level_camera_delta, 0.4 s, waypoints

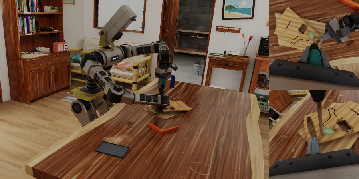R 186 624 1509, -9 58 81, 99 0 12, 0. L 212 474 1549, 0 100 0, -76 0 -65, 32. Base. Camera 669, 2 31 95, 100 -6 0

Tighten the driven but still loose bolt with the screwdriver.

R500501500500500500500 L499507504500500500468
